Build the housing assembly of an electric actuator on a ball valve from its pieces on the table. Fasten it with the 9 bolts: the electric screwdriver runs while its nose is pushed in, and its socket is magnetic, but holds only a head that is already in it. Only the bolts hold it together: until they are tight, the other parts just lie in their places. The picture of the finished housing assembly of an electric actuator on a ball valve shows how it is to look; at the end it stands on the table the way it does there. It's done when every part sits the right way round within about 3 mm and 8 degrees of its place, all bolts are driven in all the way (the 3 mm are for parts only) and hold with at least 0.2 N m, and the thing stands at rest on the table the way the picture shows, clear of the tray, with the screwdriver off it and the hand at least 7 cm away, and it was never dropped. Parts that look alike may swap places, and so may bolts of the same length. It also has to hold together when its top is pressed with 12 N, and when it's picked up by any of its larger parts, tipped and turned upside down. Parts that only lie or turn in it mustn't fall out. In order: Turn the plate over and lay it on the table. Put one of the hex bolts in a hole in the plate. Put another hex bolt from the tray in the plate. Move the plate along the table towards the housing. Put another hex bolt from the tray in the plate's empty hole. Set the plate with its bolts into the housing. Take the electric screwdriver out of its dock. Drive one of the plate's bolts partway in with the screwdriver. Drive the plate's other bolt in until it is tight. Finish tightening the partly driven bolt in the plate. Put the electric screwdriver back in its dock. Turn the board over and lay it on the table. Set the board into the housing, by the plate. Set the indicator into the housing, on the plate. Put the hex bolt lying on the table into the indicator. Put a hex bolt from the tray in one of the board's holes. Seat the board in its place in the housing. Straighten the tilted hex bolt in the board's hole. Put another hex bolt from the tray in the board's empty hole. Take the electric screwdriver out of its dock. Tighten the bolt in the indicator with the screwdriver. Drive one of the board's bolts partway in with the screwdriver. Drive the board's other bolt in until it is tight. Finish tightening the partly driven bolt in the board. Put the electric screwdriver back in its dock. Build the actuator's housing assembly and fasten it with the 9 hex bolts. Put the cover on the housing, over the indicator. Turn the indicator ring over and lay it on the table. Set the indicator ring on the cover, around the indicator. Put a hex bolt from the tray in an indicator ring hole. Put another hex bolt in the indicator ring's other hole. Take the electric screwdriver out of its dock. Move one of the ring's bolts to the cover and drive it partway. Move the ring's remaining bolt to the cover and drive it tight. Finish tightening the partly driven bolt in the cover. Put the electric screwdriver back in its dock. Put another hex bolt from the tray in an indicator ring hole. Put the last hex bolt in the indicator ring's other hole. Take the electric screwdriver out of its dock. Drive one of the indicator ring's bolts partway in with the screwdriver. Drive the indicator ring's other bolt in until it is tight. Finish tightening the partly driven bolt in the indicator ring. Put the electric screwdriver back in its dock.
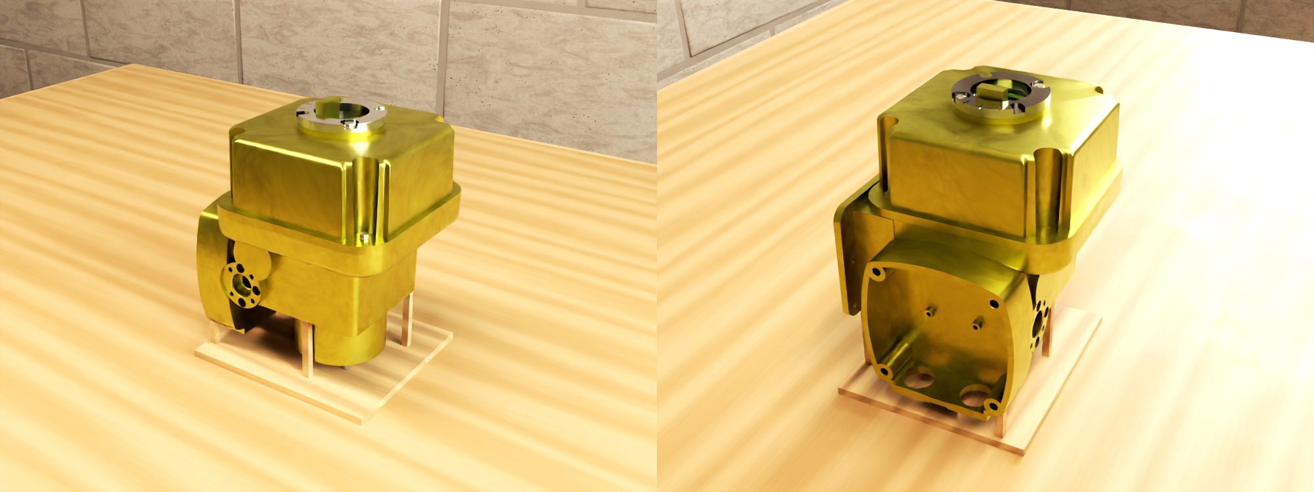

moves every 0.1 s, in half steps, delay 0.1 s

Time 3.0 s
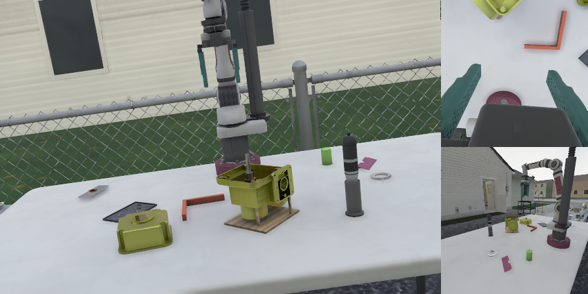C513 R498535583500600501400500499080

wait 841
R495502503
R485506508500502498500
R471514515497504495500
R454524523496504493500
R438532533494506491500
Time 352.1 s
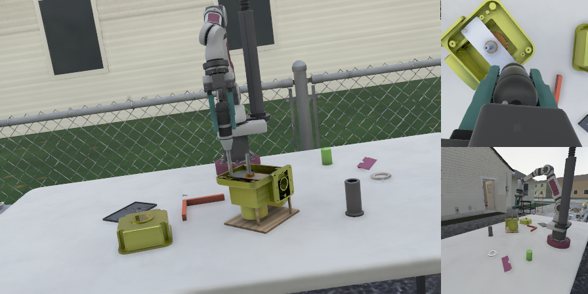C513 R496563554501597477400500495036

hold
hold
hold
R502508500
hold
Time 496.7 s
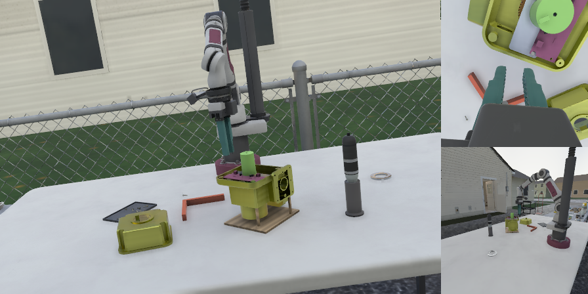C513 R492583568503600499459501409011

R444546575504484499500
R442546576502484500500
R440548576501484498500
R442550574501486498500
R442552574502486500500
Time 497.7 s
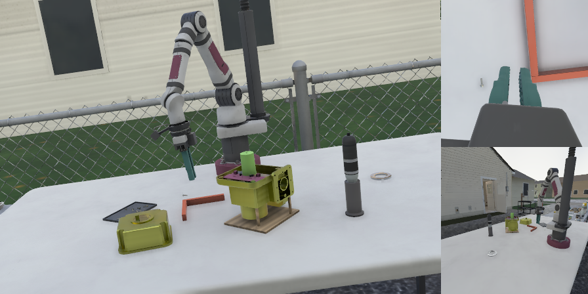C513 R462609606509600500485502401011

R452548557500488500500
R465540543500490500500
R476530530
R486518520500496502500
R494508508
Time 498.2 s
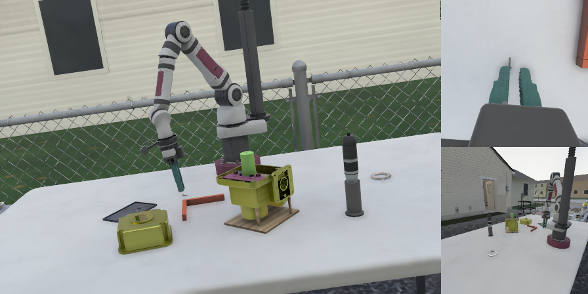C513 R452621619512599500495500400011

R499504502
hold
hold
hold
hold
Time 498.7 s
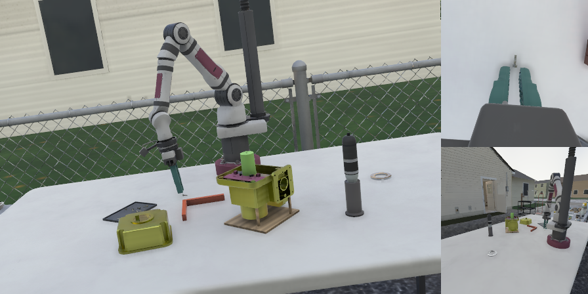C513 R451622620511599500496501400011

hold
R500502500
R500508500
R500514500500498500500
R502516500
R500514500
R500512500
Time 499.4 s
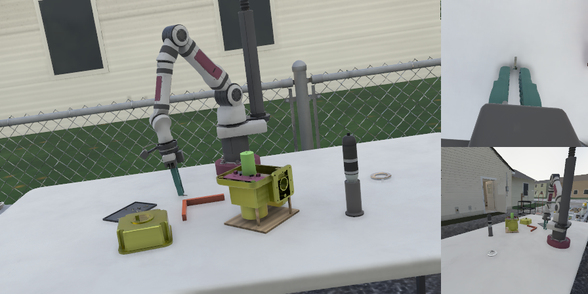C513 R451625620511599500497501400011

R500508500
hold
R500504500500500500489
hold
hold
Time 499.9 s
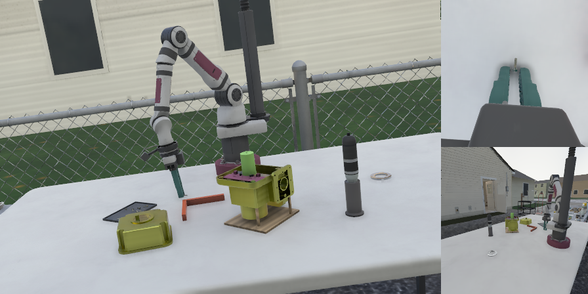C513 R451626620511599500497500400010

hold
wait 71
R502500500500502500500
R501496498500506498500
R506486492501514496500
R513476485502524493500
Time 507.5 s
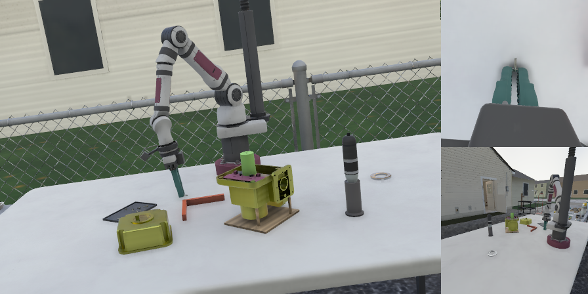C513 R451626620512599500493500400006

R521470476504538491500
R526466471505550488500
R529466466506556484500
R530466462506558482500
R532464462506560482500
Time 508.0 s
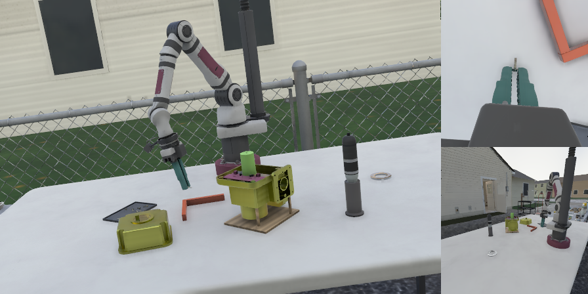C513 R459616611522597498448510415006

R532464462508560482500
R534466461509560479500
R534466461509560479500
R532468462509558479500
R532468462511558477500
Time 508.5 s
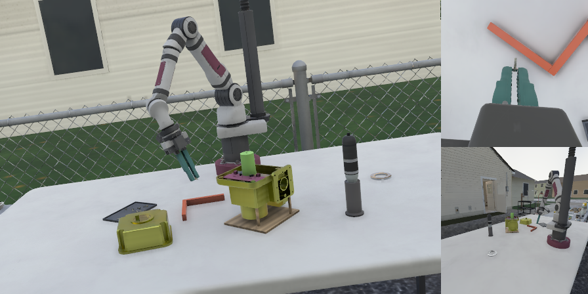C513 R467607601534594491416526452006

R534468461512558474500
R533470459512558474500
R531470458514556474500
R533470459516554472500
R534468461515554470500
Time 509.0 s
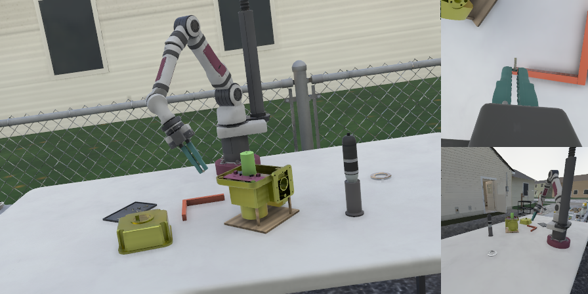C513 R476598590547587482413548506006

R533468459515554470500
R533468459517552467500
R531468460517552467500
R531468460516550465500
R531468458518548463500
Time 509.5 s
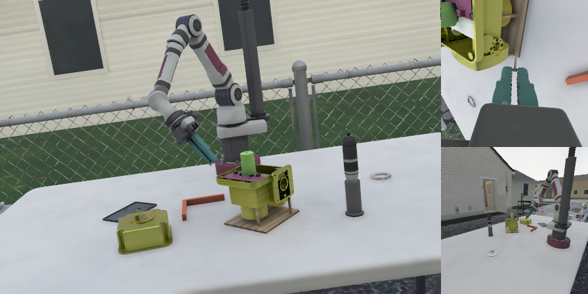C513 R486589578559574468449565557006

R531470458520548462500
R531470460520546462500
R531468460519544458500
R533468457520544456500
R533470457520542456500
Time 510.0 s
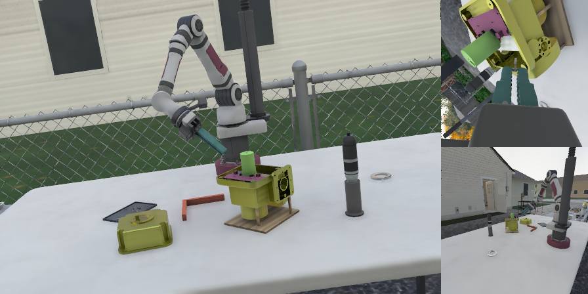C513 R494581568567560456497561580006

R529470458520540456500
R529472456520538454500
R529474456521536452500
R529478458521534450500
R528484460519532452500
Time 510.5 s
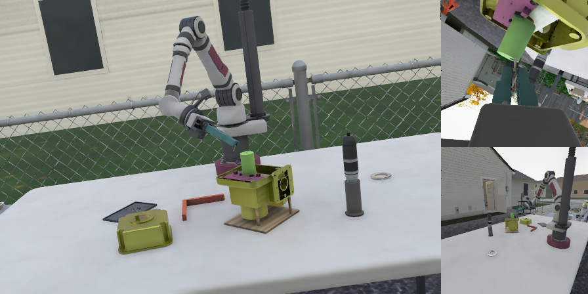C513 R503573555571539442551528581006

R523490466518526457500
R518496471514520464500
R513500478510516473500
R507506488506510484500
R503504495502504493500
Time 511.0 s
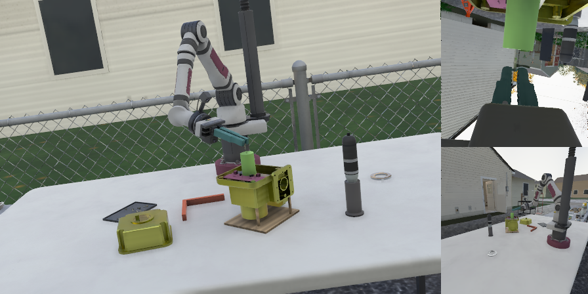C513 R508571548570527434569501573006

hold
hold
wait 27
R500504500503502497500
R500506502507502494500
R500506502
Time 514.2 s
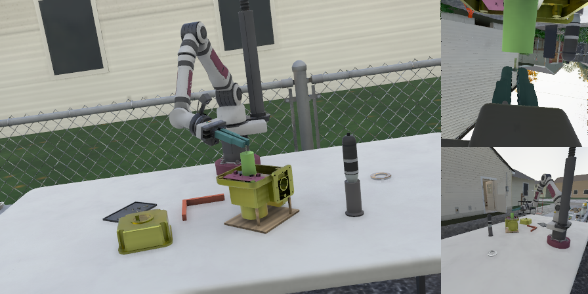C513 R508572548570526433570497572006

R500506500
hold
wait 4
R500502500
R500504500
R500506500
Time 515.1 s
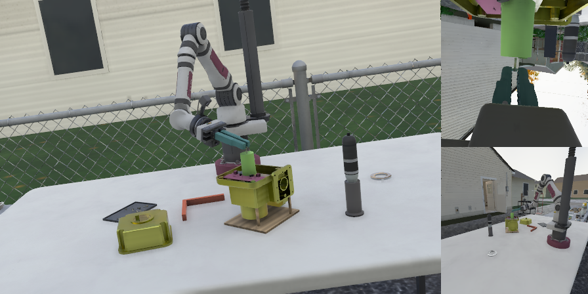C513 R508574548570526434570495572006

R500508500
R500508500
hold
R500502500
R500502500
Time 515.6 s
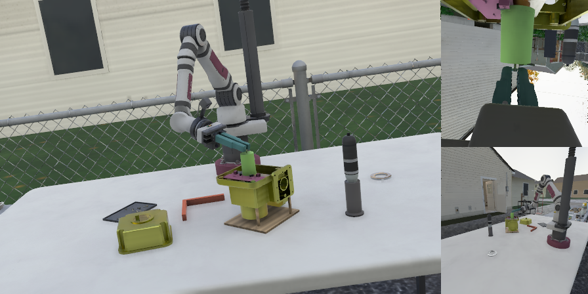C513 R508575548570526434570495572006

hold
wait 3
R500500500500500500514
R500500500500500500504
hold
hold
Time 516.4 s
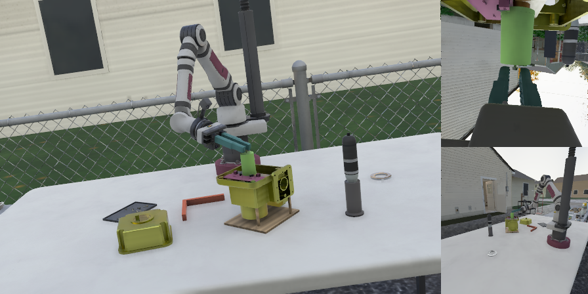C513 R508575548570526434570495572014

hold
hold
hold
hold
hold
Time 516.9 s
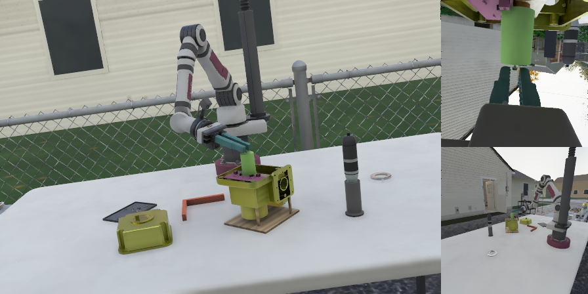C513 R508575548570526434570495572010

hold
hold
hold
hold
hold
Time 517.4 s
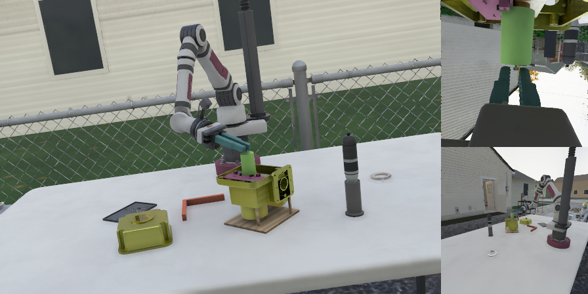C513 R508575548570526434570495572010

hold
hold
hold
hold
hold
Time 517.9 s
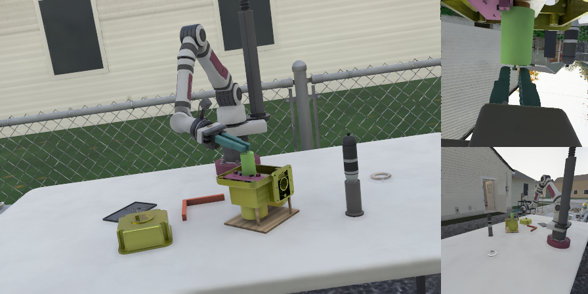C513 R508575548570526434570495572010

hold
hold
hold
hold
hold
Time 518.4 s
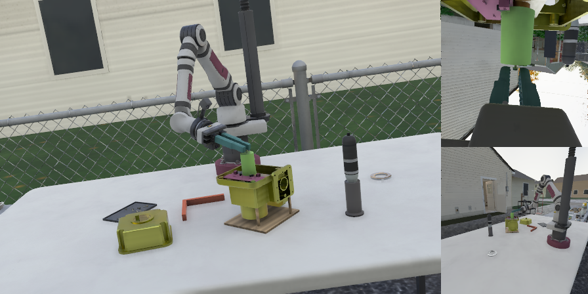C513 R508575548570526434570495572010

hold
hold
hold
hold
hold
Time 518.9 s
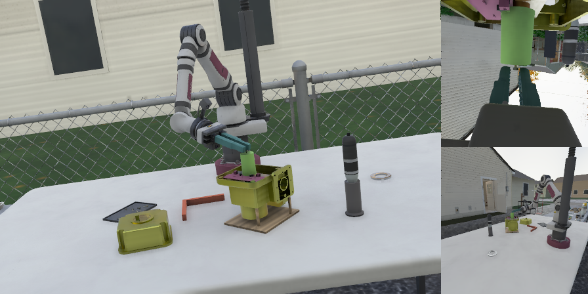C513 R508575548570526434570495572010

hold
hold
hold
hold
hold
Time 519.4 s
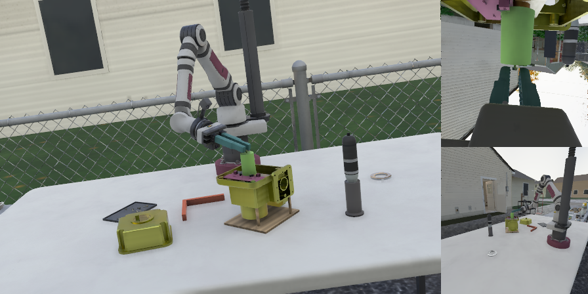C513 R508575548570526434570495572010

hold
hold
hold
hold
hold
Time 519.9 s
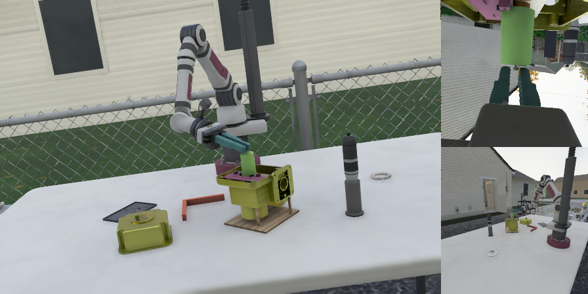C513 R508575548570526434570495572010

hold
hold
hold
hold
hold
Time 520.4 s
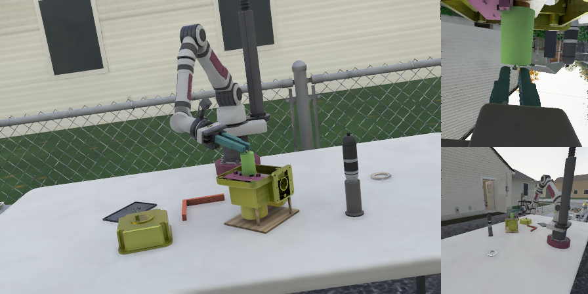C513 R508575548570526434570495572010

hold
hold
hold
hold
hold
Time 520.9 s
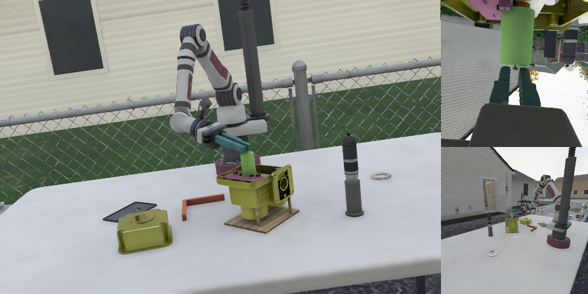C513 R508575548570526434570495572010

hold
hold
hold
hold
hold
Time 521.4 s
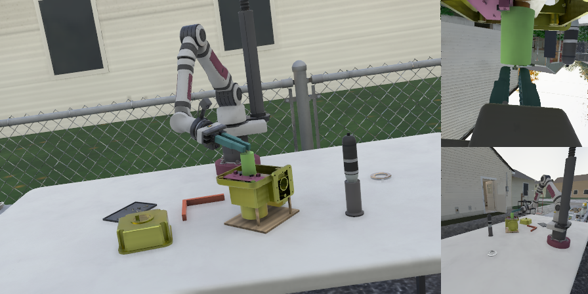C513 R508575548570526434570495572010

hold
hold
hold
hold
hold
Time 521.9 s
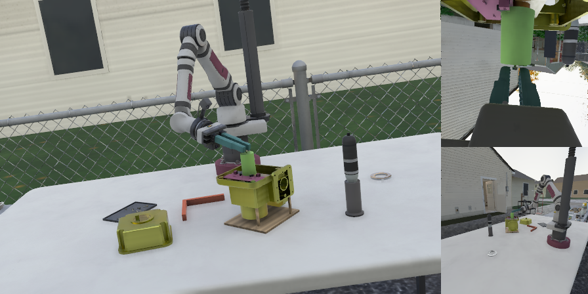C513 R508575548570526434570495572010

hold
hold
hold
hold
hold
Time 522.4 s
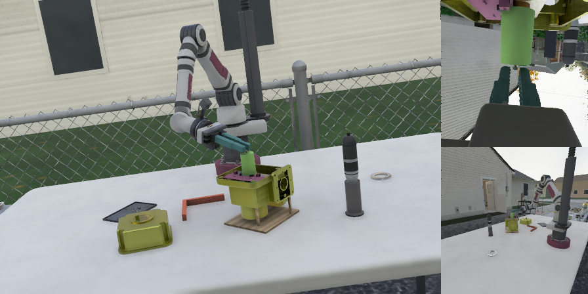C513 R508575548570526434570495572010

hold
hold
hold
hold
hold
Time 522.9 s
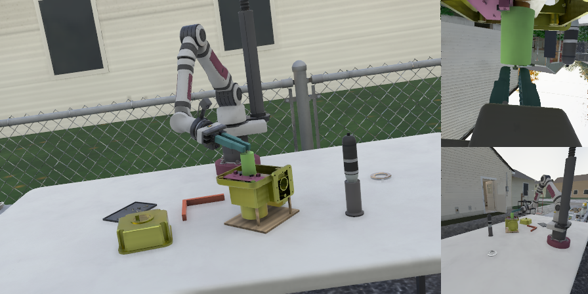C513 R508575548570526434570495572010

hold
hold
hold
hold
hold
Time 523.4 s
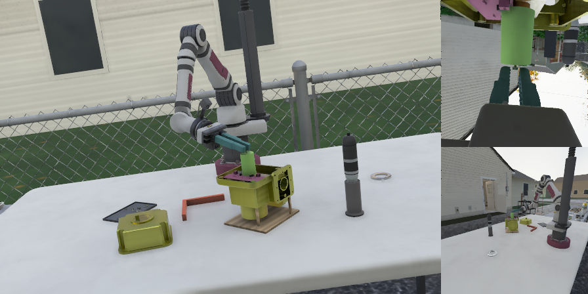C513 R508575548570526434570495572010

hold
hold
hold
hold
hold
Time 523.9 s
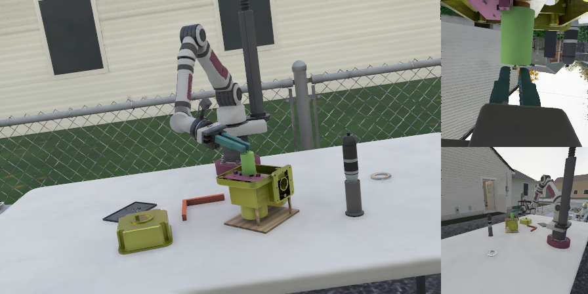C513 R508575548570526434570495572010

hold
hold
hold
hold
hold
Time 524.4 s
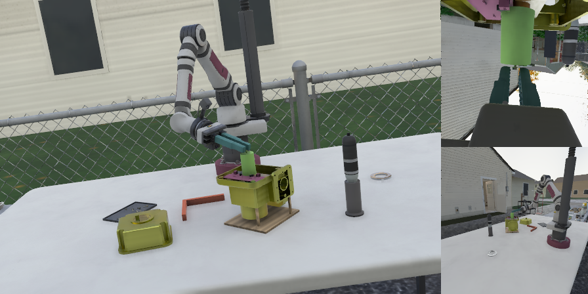C513 R508575548570526434570495572010

hold
hold
hold
hold
hold
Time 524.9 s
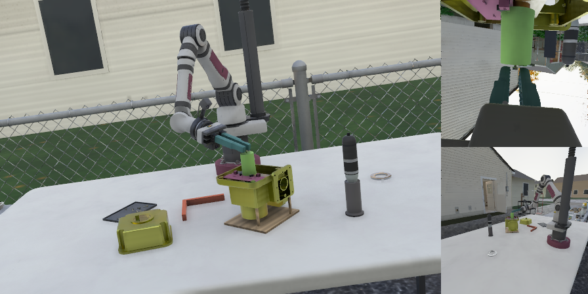C513 R508575548570526434570495572010

hold
hold
hold
hold
hold
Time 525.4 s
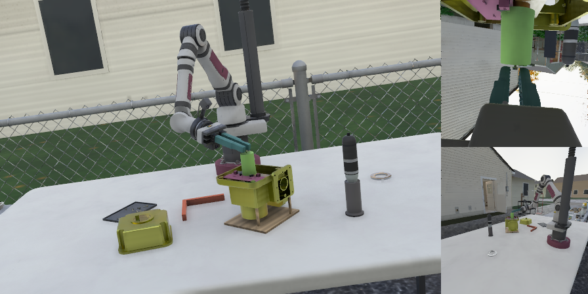C513 R508575548570526434570495572010

R500498500
R498496500
R495494503500502502500
R487492507503504503500
R472496513506506509500
R453504519510510516500
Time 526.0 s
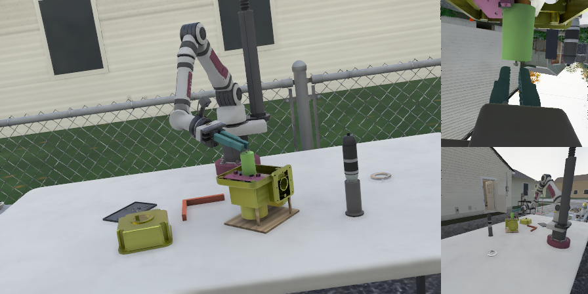C513 R507574549569528433571496570010

R436514526516514523500
R419526532521518526500
R408536536523520529500
R403542542526520531500
R404542546527520528500
